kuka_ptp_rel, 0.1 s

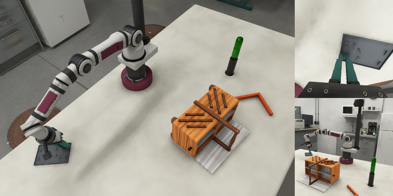R joints 86 74 40 -30 95 107, 26 -509 21, -4 22 -97, -67 -73 -14, 10. Camera 645 -603 921, -44 45 -78, 77 64 -6

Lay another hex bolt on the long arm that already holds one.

PTP_REL {A1 0.00, A2 0.20, A3 -0.26, A4 -0.03, A5 0.08, A6 -0.04}
